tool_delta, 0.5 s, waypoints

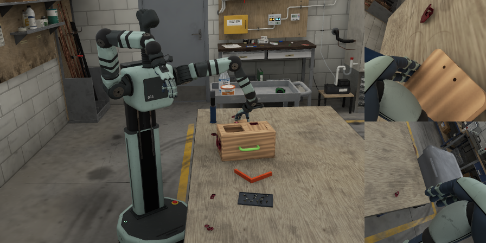R -77 419 1507, 0 100 0, 53 0 -85, 81, tips 13 -10 103, 18 89 104, 3 89 105, -11 90 102. L 362 854 2247, 0 100 -3, 49 -2 -87, 81, tips 12 13 101, 18 -95 101, 3 -95 101, -10 -95 99. Base. Camera 892, -2 34 94, 100 5 0

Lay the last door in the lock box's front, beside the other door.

R499501500500500500500t500500500 L447552428502494550500t500486503i500510503m500502501r500503501 B500500500
